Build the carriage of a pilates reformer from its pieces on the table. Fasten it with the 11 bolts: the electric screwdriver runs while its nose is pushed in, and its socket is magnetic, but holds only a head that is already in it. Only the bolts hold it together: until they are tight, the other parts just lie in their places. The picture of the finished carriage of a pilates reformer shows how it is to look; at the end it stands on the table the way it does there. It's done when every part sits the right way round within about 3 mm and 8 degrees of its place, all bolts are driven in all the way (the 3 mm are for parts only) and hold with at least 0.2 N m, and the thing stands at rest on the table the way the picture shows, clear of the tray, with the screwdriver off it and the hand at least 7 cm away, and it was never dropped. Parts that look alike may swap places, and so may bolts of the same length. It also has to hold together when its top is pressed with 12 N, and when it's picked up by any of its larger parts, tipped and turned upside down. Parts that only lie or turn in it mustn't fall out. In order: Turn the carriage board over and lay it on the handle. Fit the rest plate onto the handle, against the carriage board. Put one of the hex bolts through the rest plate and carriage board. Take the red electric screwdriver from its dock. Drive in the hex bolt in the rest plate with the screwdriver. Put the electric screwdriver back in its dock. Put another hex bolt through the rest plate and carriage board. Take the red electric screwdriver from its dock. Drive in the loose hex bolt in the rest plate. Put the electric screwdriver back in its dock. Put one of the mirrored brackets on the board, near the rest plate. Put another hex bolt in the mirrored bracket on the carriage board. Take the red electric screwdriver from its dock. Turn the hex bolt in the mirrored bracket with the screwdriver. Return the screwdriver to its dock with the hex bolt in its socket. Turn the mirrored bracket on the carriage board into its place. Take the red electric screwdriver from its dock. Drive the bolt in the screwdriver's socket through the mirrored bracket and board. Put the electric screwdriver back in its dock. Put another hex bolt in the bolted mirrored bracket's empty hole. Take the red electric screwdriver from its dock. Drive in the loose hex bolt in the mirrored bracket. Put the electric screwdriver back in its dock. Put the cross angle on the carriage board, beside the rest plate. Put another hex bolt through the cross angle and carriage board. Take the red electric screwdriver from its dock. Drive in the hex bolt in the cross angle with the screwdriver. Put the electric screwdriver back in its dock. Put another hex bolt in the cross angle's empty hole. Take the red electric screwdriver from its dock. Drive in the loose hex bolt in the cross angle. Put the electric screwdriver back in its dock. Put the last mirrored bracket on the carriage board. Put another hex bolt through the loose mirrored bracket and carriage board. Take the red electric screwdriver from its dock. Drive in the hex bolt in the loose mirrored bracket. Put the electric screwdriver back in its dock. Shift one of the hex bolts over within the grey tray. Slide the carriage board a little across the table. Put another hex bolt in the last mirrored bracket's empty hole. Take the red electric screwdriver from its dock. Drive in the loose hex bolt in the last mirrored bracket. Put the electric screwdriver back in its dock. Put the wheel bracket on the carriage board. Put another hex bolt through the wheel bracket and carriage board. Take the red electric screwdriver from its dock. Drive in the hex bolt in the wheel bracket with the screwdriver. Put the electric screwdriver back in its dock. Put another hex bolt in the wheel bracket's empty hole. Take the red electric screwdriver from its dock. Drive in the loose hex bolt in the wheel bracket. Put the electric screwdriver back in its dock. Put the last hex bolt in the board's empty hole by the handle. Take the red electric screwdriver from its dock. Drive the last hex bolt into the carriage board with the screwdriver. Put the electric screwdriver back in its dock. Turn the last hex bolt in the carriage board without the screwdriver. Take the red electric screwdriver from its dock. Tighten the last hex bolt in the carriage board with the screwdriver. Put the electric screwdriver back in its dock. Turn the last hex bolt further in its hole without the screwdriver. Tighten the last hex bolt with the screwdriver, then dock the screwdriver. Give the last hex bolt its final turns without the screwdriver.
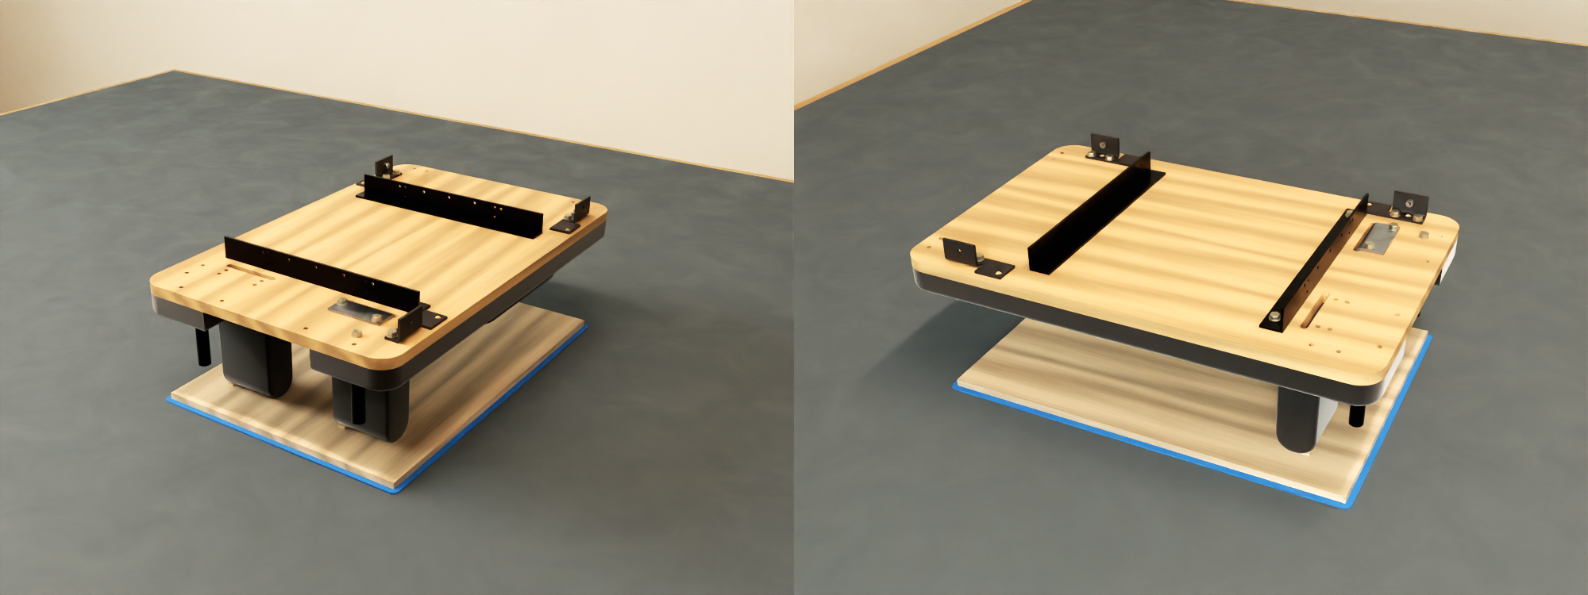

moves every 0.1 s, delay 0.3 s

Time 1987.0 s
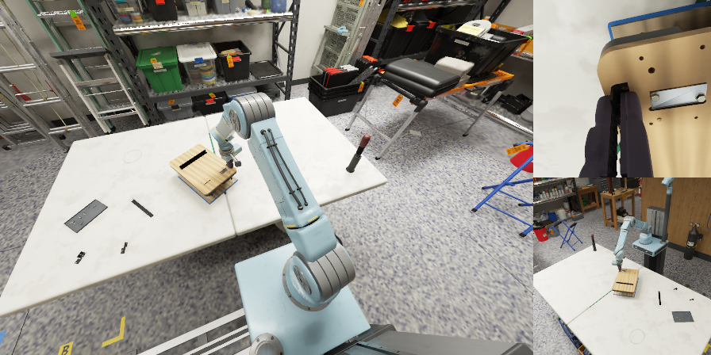C552 R457666400500600499437500422004e493562350

hold
hold
hold
hold
hold
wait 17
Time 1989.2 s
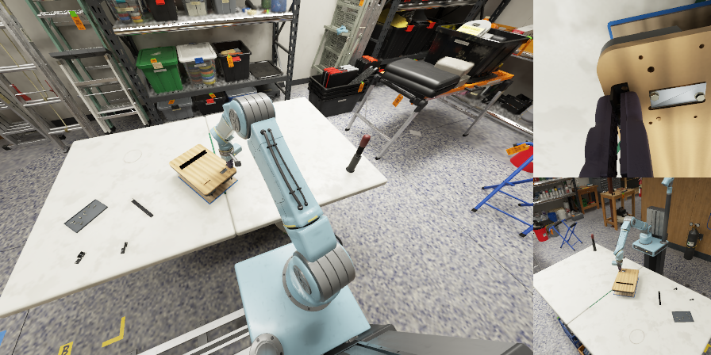C552 R457666400500600499437500422004e493562350

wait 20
R500501500
R500502500
R500503500
hold
hold
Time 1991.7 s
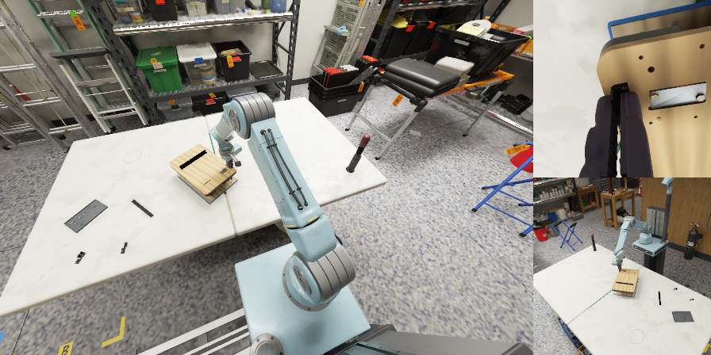C552 R457666400500600500437500422004e493562350

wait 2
R500502499
R499502499
R499502500
R499502501
R500502501
hold
R501502501
hold
